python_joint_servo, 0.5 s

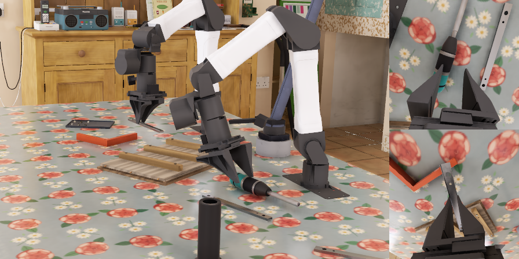R joints 21 1 113 63 86 -78, 327 -232 73, 0 8 -100, -99 -16 -2, 14. L joints 19 7 121 69 101 -51, 258 299 46, -21 27 -94, 94 33 -11, 44. Camera 938 1542 473, -40 -89 -22, -92 40 2
right.servo_j([0.358, 0.026, 1.979, 1.105, 1.496, -1.370])
right.gripper.move(0.014)
left.servo_j([0.339, 0.123, 2.115, 1.198, 1.756, -0.885])
left.gripper.move(0.044)

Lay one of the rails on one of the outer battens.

right.servo_j([0.764, 0.020, 1.970, 1.112, 1.496, -1.243])
right.gripper.move(0.004)
left.servo_j([0.167, 0.133, 2.077, 1.042, 1.712, -1.042])
left.gripper.move(0.041)
